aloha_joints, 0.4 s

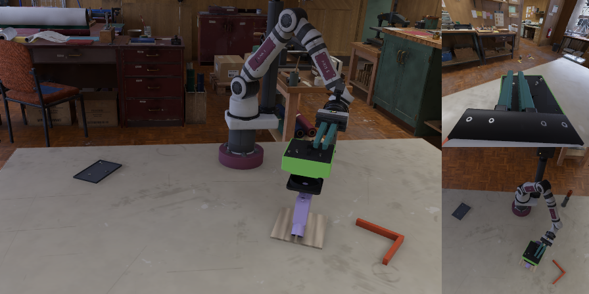R joints -37 30 111 -120 80 -61, 498 97 280, 82 -53 -22, -55 -84 -2, 10. Camera 1390 -289 674, -91 14 -40, 14 99 3
[-0.644, 0.529, 1.940, -2.099, 1.396, -1.062, 0.13]

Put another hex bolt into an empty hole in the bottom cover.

[-0.528, 0.469, 1.884, -1.961, 1.315, -0.904, 0.13]
